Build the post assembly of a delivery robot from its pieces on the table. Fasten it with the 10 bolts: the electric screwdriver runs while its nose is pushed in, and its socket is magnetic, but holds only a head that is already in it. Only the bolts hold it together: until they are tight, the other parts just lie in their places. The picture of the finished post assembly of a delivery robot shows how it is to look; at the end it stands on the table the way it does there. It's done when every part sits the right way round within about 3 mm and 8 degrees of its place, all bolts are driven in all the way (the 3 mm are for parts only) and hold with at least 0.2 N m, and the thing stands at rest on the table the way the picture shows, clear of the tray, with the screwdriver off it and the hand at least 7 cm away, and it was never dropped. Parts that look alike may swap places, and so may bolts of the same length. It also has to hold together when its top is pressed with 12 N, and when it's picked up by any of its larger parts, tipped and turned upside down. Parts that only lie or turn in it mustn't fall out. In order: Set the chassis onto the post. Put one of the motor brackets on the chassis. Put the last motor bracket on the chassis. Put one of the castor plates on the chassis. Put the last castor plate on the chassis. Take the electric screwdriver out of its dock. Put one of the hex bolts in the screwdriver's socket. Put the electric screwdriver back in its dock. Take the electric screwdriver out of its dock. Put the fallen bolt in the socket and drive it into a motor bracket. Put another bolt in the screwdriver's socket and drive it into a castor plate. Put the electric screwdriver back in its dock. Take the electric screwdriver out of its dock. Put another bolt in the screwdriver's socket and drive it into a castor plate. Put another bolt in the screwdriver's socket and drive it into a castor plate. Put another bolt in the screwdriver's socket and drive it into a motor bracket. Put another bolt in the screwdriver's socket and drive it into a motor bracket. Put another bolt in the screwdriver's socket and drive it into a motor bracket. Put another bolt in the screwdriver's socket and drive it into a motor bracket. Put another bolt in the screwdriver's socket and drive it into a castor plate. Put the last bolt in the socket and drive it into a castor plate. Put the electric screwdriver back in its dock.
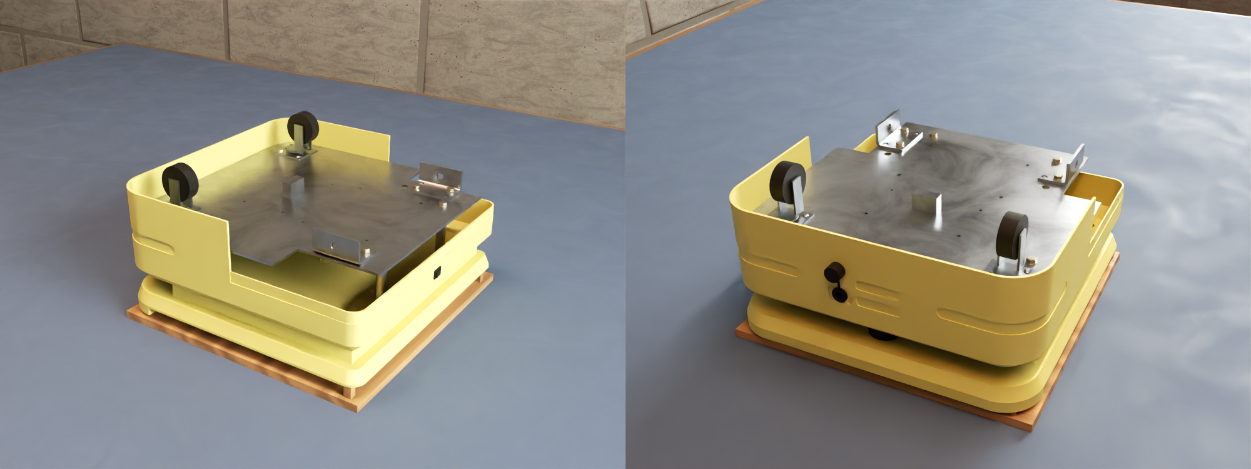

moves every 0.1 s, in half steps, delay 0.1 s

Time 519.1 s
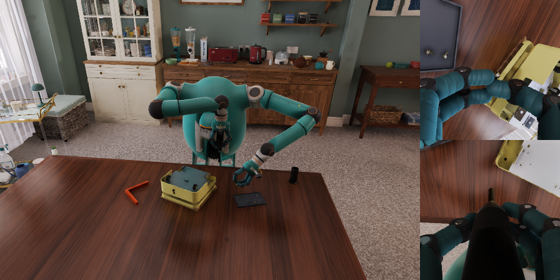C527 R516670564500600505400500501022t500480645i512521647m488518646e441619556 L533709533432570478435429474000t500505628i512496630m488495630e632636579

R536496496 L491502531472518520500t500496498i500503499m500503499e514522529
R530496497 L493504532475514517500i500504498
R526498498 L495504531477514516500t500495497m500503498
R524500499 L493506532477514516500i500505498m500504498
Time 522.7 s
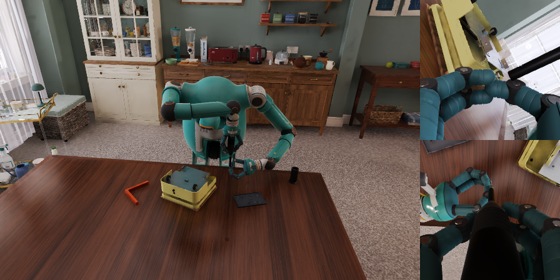C527 R529676563500600505400500501022t500480645i512521647m488518646e454621556 L527707562403503475484417554000t500504628i512497630m488497629e624686636

L499494507
L499492507
L499492503
L500496500
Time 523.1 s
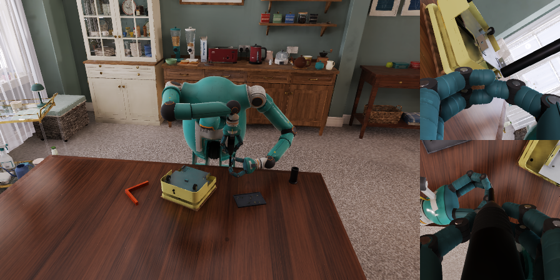C527 R529676563500600505400500501022t500480645i512521647m488518646e454621556 L527706563403503475484417554000t500504628i512497630m488497629e624686637

Li500505498
hold
Lt500495497
Li500504498
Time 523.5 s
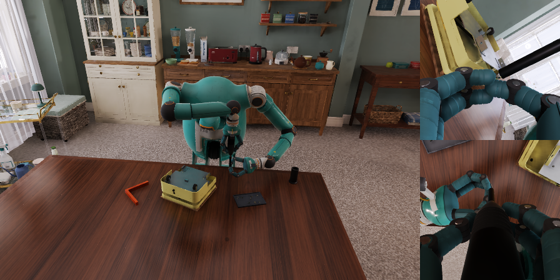C527 R529676563500600505400500501022t500480645i512521647m488518646e454621556 L527706563403502475484418554000t500504629i512497630m488497629e624685637

Lm500503498
Lt500496497i500503498
hold
L500498500
hold
L501496502
L501496502
